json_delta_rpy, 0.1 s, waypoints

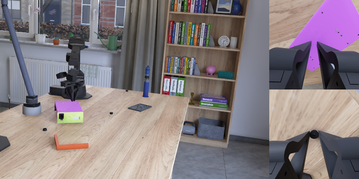R 125 -764 781, -1 1 -100, -80 -61 1, 19. L 231 28 865, 1 -2 -100, -34 -94 1, 12. Camera 897 -1465 1298, -21 95 -22, 97 23 7

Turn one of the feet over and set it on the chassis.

{"right": {"position": {"x": 0.3, "y": -0.1, "z": 19.9}, "rotation": {"roll": -0.3, "pitch": -0.3, "yaw": -0.2}, "grip": 0.23}, "left": {"position": {"x": 0.0, "y": 0.3, "z": -0.9}, "rotation": {"roll": 0.5, "pitch": 0.8, "yaw": -0.1}}}
